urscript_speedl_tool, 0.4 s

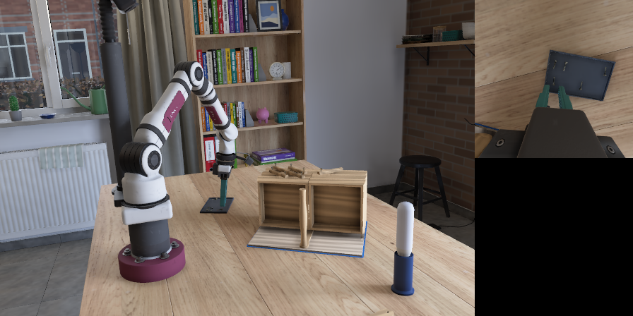R -78 487 1382, -12 99 1, 8 0 100, 18. Camera 523, -1 23 97, 100 6 0

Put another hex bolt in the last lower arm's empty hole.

speedl(in_tool([-0.002, -0.002, 0.023, 0.00, 0.00, 0.00]), a=5)
rq_move(220)
